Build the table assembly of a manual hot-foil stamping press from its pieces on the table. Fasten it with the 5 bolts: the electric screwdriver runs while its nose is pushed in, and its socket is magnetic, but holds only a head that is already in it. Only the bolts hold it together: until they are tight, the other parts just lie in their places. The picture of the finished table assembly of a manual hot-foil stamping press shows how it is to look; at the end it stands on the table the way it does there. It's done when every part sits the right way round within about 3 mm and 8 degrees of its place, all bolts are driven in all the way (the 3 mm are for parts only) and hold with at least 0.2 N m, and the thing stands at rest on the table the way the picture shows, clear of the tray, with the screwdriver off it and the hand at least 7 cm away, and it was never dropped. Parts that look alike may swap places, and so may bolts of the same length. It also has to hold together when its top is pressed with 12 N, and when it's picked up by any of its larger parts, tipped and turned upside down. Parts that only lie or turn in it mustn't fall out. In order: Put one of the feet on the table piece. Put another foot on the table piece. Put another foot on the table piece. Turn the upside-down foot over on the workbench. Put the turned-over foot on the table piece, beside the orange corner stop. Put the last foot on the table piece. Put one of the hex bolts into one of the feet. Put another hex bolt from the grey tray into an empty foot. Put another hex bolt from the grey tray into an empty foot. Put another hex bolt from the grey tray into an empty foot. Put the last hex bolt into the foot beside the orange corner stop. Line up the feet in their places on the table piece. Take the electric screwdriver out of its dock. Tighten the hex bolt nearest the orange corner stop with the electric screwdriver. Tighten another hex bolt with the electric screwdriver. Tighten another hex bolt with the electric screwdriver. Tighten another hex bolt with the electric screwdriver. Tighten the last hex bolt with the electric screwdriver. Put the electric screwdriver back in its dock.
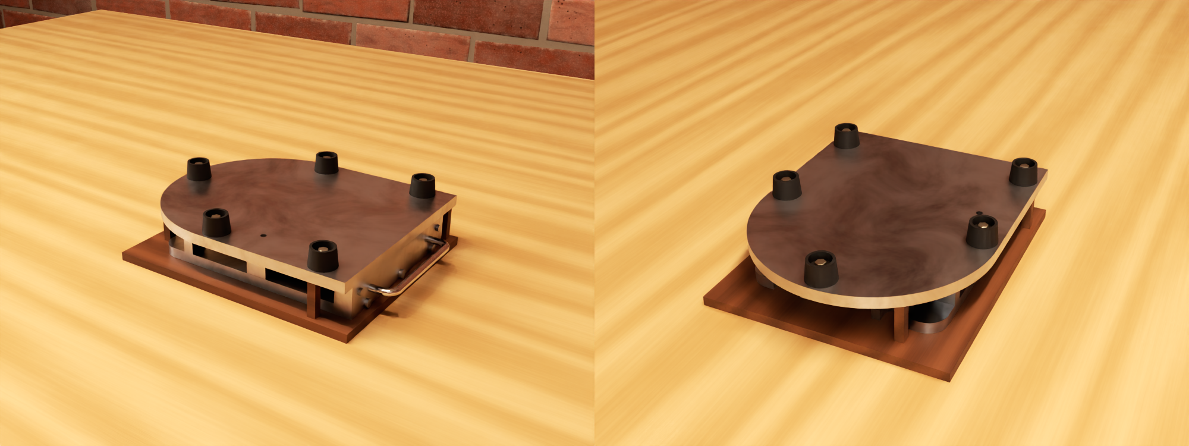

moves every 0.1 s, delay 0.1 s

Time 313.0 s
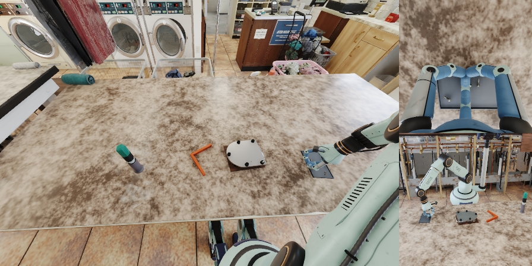C551 R637655327474596501554514583000t500492632i508505632m494504632e598538288

R501500500499500489500i496499497
R501500500499500490500
R500500500499500491500
R500500500500500494500
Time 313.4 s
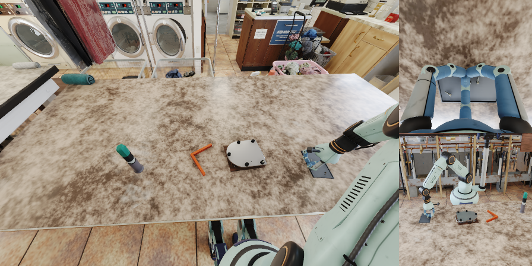C551 R638656327489599499556506583001t500492632i508506632m494504632e593534287

R501499500500500496500
hold
R500500500
Ri497497498m503499497
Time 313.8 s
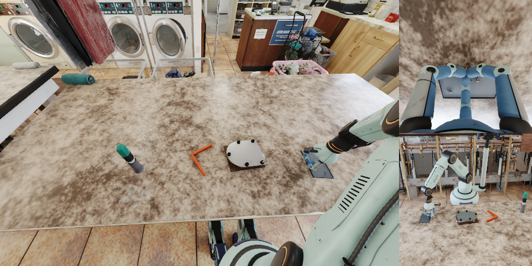C551 R638655327494600499556504583000t500493632i507506632m494504633e592534287

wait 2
Rt500501500i498498499m502499498
Ri498499499
Rt499500500i499499499
Ri499499500m501500499
